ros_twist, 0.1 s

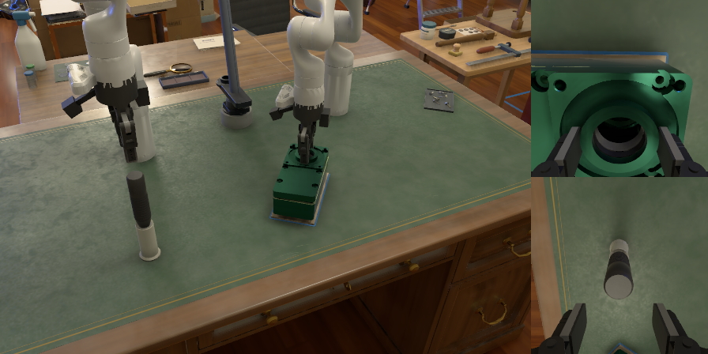R 475 -401 302, 0 0 -100, -100 0 0, 54. L 382 51 109, 2 2 -100, -79 62 0, 59. Camera 1319 -482 829, -73 32 -60, 40 91 0

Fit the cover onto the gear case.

right_twist: {linear: {x: 0.000, y: 0.000, z: 0.000}, angular: {x: 0.00, y: 0.00, z: 0.00}}
right_gripper: {position: 0.054}
left_twist: {linear: {x: 0.000, y: 0.002, z: -0.010}, angular: {x: -0.04, y: 0.00, z: -0.01}}
left_gripper: {position: 0.050}
